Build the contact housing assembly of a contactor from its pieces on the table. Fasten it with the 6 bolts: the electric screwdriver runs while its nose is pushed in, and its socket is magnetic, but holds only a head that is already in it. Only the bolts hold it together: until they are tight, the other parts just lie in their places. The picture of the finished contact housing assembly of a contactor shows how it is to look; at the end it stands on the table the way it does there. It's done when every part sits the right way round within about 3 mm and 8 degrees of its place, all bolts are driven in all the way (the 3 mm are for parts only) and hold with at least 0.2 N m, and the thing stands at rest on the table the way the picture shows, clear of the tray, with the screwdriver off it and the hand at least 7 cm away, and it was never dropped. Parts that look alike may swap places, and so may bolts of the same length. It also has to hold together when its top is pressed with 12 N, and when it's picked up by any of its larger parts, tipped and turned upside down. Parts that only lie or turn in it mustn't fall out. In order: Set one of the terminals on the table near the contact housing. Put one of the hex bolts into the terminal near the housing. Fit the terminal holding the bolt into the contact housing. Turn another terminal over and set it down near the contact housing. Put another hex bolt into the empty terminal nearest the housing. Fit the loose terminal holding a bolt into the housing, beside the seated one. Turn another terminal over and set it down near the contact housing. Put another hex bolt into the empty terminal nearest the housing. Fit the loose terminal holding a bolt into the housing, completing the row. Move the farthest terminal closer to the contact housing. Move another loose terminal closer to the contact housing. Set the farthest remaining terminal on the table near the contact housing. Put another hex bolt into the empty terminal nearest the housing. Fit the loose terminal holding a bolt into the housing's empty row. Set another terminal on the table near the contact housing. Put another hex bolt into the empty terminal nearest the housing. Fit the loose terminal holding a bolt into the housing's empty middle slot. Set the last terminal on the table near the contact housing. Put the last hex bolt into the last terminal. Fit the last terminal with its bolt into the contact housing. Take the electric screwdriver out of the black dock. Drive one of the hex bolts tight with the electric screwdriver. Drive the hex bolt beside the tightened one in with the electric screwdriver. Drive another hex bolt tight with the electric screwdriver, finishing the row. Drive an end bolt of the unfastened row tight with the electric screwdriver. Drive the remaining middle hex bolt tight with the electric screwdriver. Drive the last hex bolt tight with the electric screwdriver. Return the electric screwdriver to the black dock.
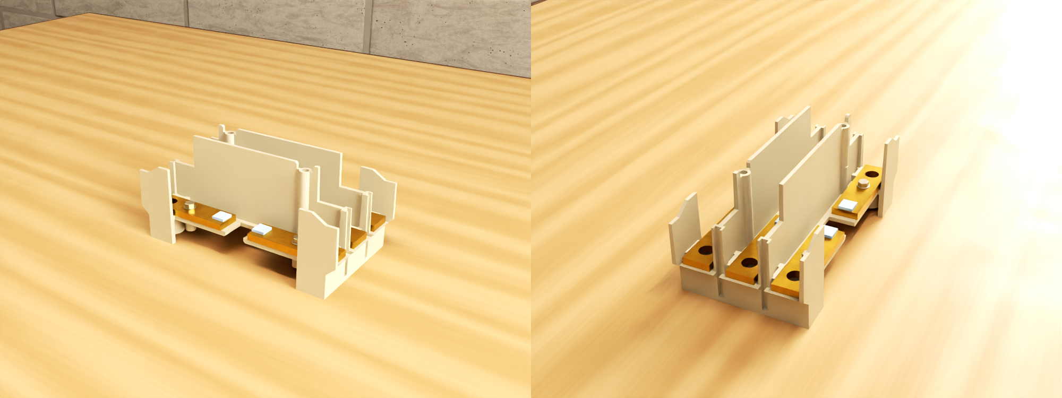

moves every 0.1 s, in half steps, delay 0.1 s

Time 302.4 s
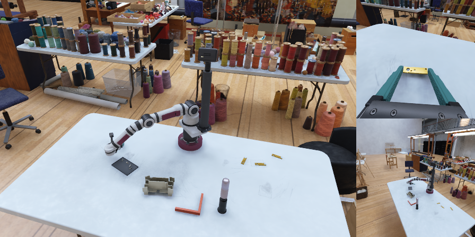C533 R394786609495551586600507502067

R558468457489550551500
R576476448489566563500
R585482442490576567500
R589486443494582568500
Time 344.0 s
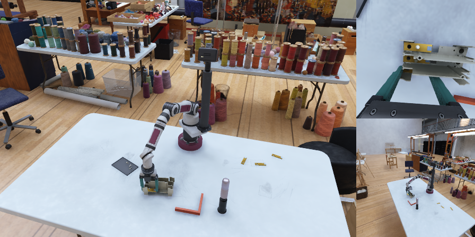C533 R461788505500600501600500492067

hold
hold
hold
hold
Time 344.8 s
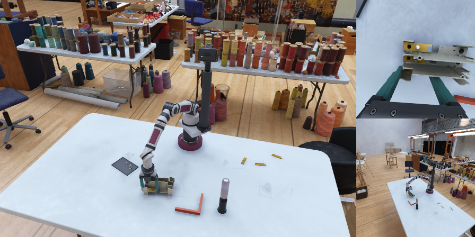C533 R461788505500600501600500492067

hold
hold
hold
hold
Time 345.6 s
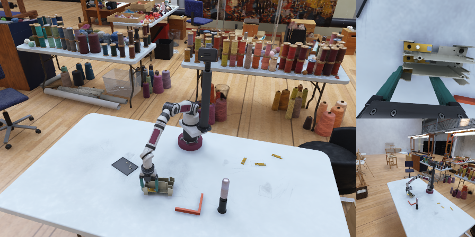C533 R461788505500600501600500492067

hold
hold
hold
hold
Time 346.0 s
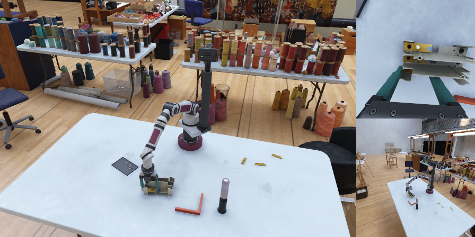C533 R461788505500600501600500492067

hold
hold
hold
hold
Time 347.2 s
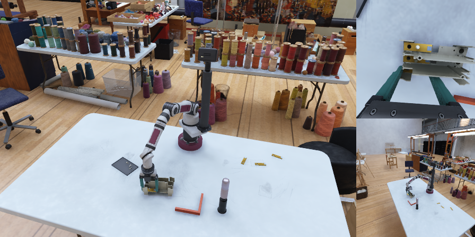C533 R461788505500600501600500492067

hold
hold
hold
hold
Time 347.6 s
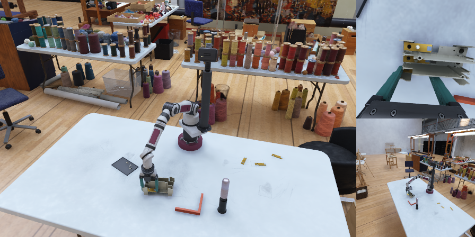C533 R461788505500600501600500492067

hold
hold
hold
hold
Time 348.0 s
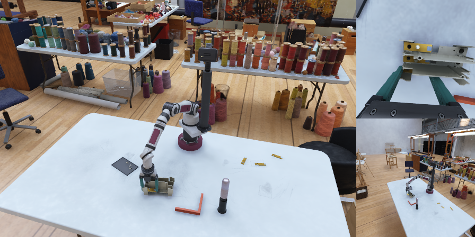C533 R461788505500600501600500492067

hold
hold
hold
hold
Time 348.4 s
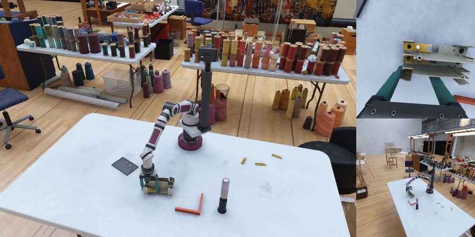C533 R461788505500600501600500492067

hold
hold
hold
hold
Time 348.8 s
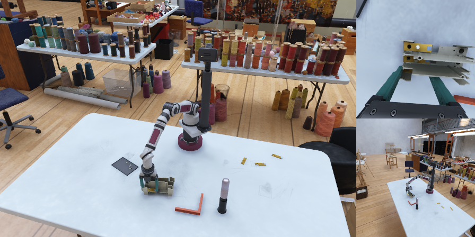C533 R461788505500600501600500492067

hold
hold
hold
hold
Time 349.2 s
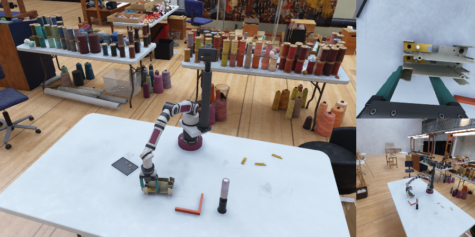C533 R461788505500600501600500492067

hold
hold
hold
hold
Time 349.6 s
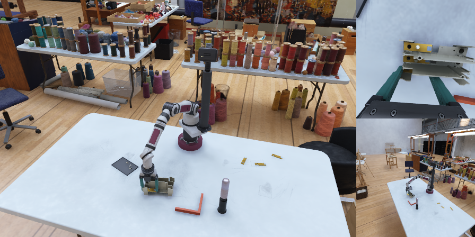C533 R461788505500600501600500492067

hold
hold
hold
hold
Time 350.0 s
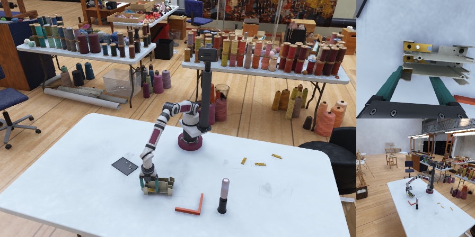C533 R461788505500600501600500492067

hold
hold
hold
hold
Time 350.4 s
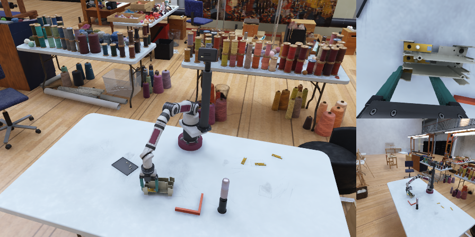C533 R461788505500600501600500492067

hold
hold
hold
hold
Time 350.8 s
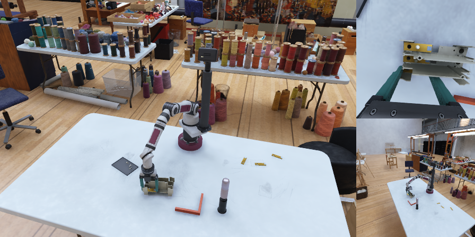C533 R461788505500600501600500492067

hold
hold
hold
hold
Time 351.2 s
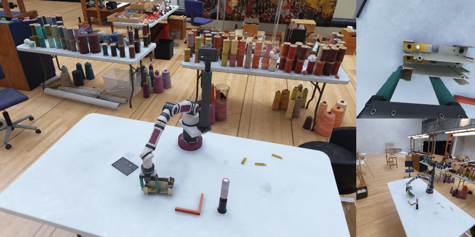C533 R461788505500600501600500492067

hold
hold
hold
hold
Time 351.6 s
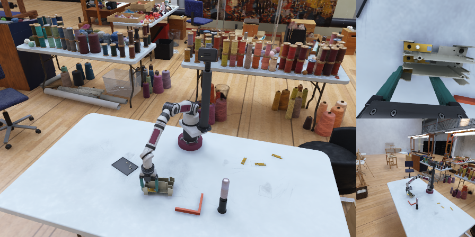C533 R461788505500600501600500492067

hold
hold
hold
hold
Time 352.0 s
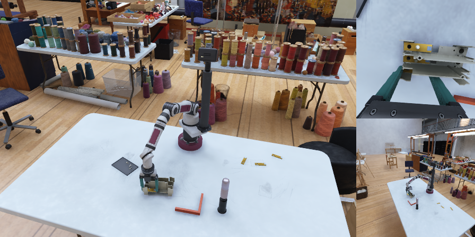C533 R461788505500600501600500492067

hold
hold
hold
hold
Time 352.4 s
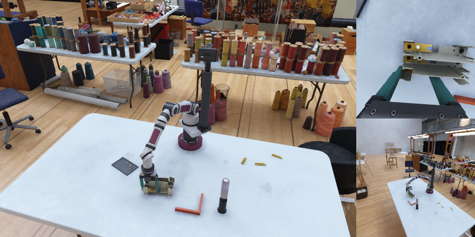C533 R461788505500600501600500492067

hold
hold
hold
hold
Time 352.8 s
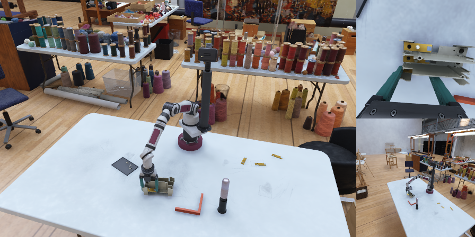C533 R461788505500600501600500492067

hold
hold
hold
hold
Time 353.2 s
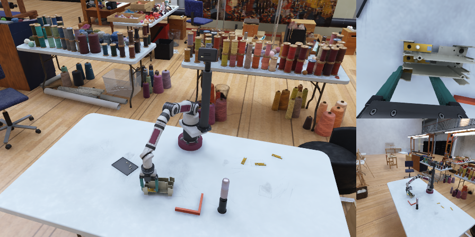C533 R461788505500600501600500492067

hold
hold
hold
hold
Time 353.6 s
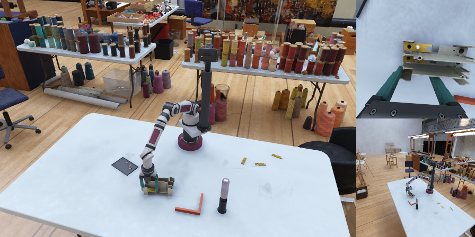C533 R461788505500600501600500492067

hold
hold
hold
hold
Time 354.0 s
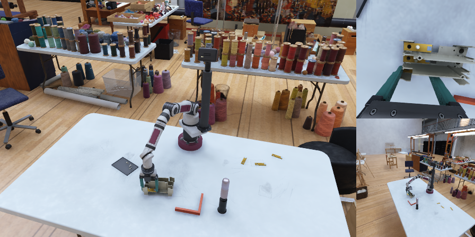C533 R461788505500600501600500492067

hold
hold
hold
hold
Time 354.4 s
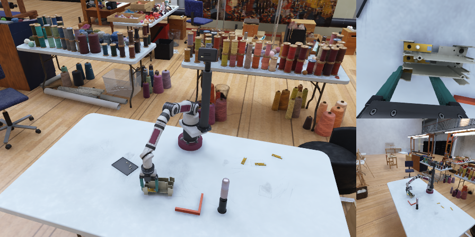C533 R461788505500600501600500492067

hold
hold
hold
hold
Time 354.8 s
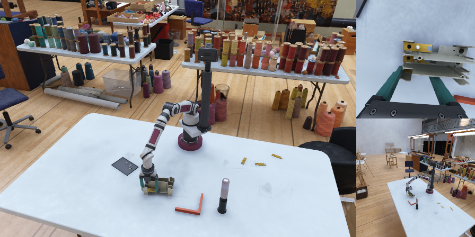C533 R461788505500600501600500492067

hold
hold
hold
hold
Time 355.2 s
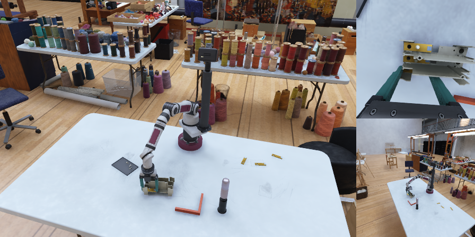C533 R461788505500600501600500492067

hold
hold
hold
hold
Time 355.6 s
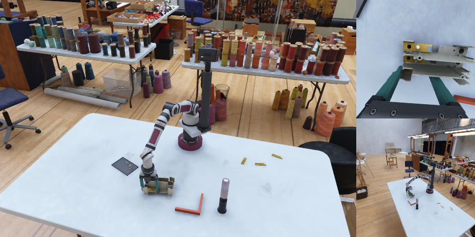C533 R461788505500600501600500492067

hold
hold
hold
hold
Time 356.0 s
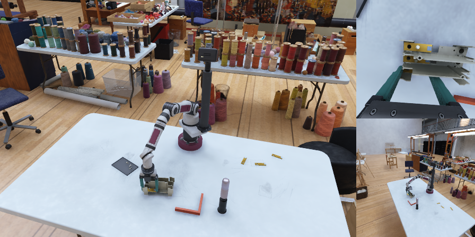C533 R461788505500600501600500492067

hold
hold
hold
hold
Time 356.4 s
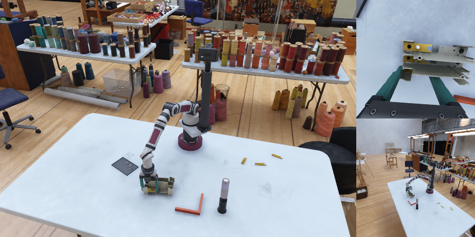C533 R461788505500600501600500492067

hold
hold
hold
hold
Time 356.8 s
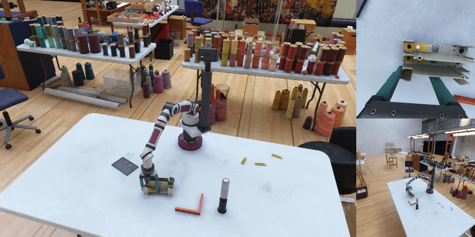C533 R461788505500600501600500492067

hold
hold
hold
hold
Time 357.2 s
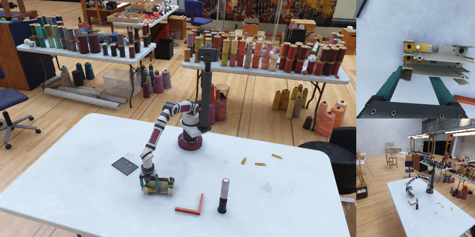C533 R461788505500600501600500492067

hold
hold
hold
hold
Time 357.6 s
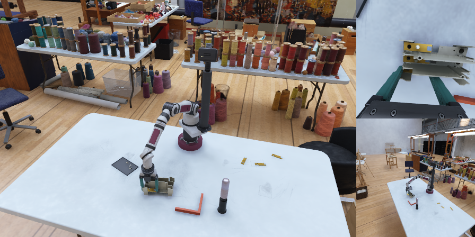C533 R461788505500600501600500492067

hold
hold
hold
hold
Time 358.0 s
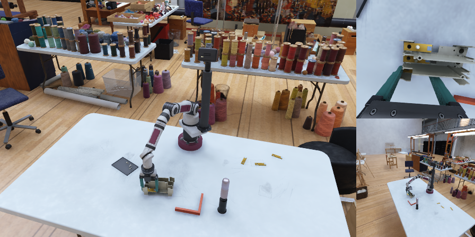C533 R461788505500600501600500492067

hold
hold
hold
hold
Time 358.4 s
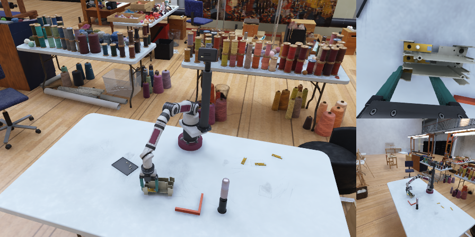C533 R461788505500600501600500492067

hold
hold
hold
hold
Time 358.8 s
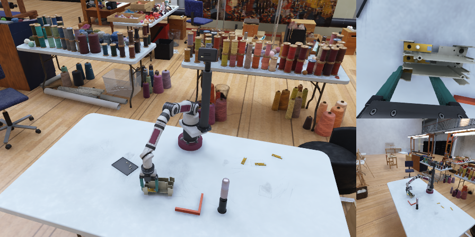C533 R461788505500600501600500492067

hold
hold
hold
hold
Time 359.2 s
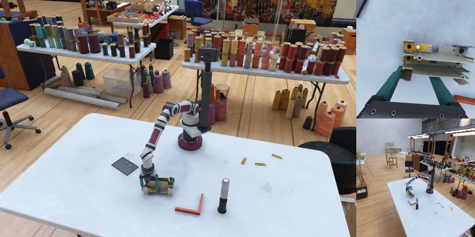C533 R461788505500600501600500492067

hold
hold
hold
hold
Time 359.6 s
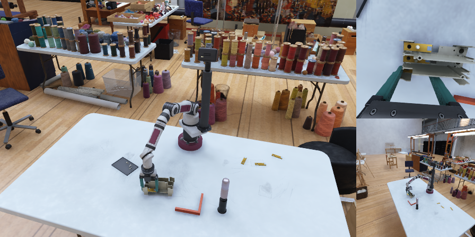C533 R461788505500600501600500492067

hold
hold
hold
hold
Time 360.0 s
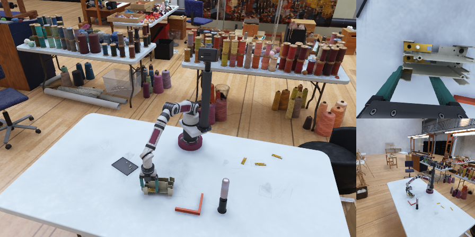C533 R461788505500600501600500492067

hold
hold
hold
hold
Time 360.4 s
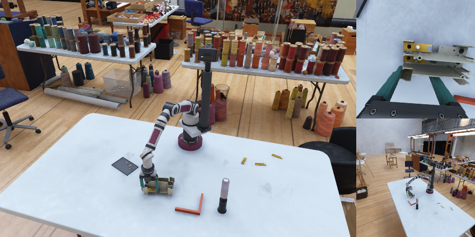C533 R461788505500600501600500492067

hold
hold
hold
hold
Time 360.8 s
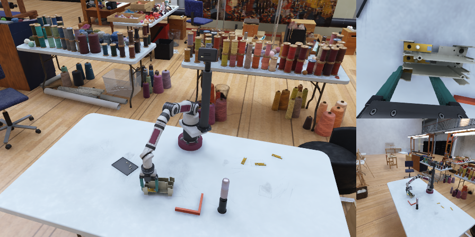C533 R461788505500600501600500492067

hold
hold
hold
hold
